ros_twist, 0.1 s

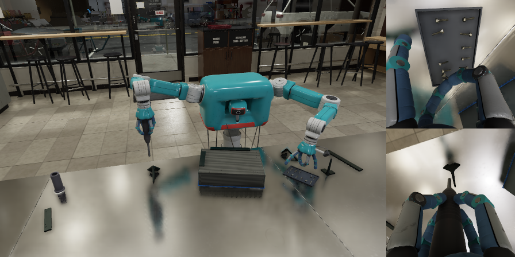R 389 -551 252, 0 1 -100, 85 52 0, 25, tips 0 -18 122, 15 0 123, 0 20 122, -23 0 122. L 537 188 54, 5 -20 -98, 98 -16 9, 0, tips 0 5 111, 75 0 122, 0 -6 111, -76 0 122. Base. Camera 1478 -489 793, -88 13 -45, 16 99 -3

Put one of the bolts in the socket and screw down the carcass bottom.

right_twist: {linear: {x: 0.000, y: 0.000, z: 0.000}, angular: {x: 0.00, y: 0.00, z: 0.00}}
right_gripper: {position: 0.010}
right_thumb: {thumb_x: 0.000, thumb_y: 0.000, thumb_z: 0.000}
right_index: {index_x: 0.000, index_y: 0.000, index_z: 0.000}
right_middle: {middle_x: 0.000, middle_y: 0.000, middle_z: 0.000}
right_ring: {ring_x: 0.000, ring_y: 0.000, ring_z: 0.000}
left_twist: {linear: {x: -0.019, y: -0.005, z: 0.015}, angular: {x: -0.17, y: -0.10, z: -0.61}}
left_gripper: {position: 0.000}
left_thumb: {thumb_x: 0.000, thumb_y: 0.000, thumb_z: 0.000}
left_index: {index_x: 0.000, index_y: 0.000, index_z: 0.000}
left_middle: {middle_x: 0.000, middle_y: 0.000, middle_z: 0.000}
left_ring: {ring_x: 0.000, ring_y: 0.000, ring_z: 0.000}
cmd_vel: {linear: {x: 0.000, y: 0.000}, angular: {z: 0.00}}
